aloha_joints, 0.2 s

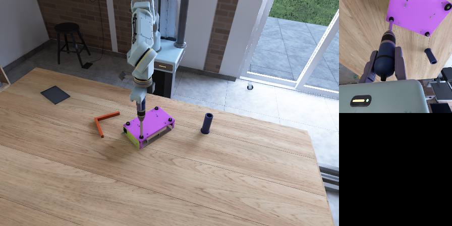R joints -14 58 9 47 -35 90 -95, 717 200 269, 0 -1 -100, -100 1 -1, 34. Torso joints 572. Base. Camera 1325 432 825, -71 -14 -69, -26 96 7
[-0.243, 1.012, 0.151, 0.825, -0.605, 1.567, -1.663, 0.47, 0.572, 0.000, 0.000, 0.000]

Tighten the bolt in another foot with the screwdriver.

[-0.243, 1.013, 0.152, 0.832, -0.602, 1.554, -1.657, 0.00, 0.572, 0.000, 0.000, 0.000]
